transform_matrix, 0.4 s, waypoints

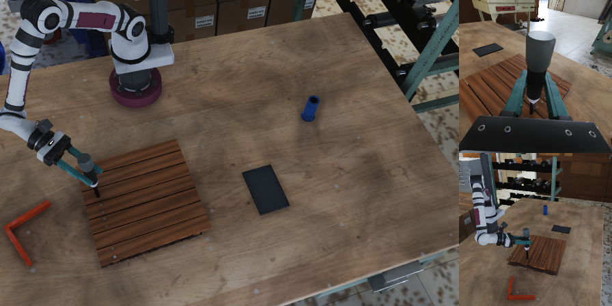R 393 -186 172, 70 64 -31, 67 -74 0, 29. Camera 1003 -117 1210, -47 24 -85, 32 94 8
matrix: 0.232 0.672 0.703 0.393 0.205 -0.741 0.640 -0.186 0.951 -0.005 -0.310 0.172; gripper: 0.029

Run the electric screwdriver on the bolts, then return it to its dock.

matrix: 0.233 0.672 0.703 0.393 0.211 -0.741 0.638 -0.186 0.949 -0.001 -0.314 0.170; gripper: 0.000
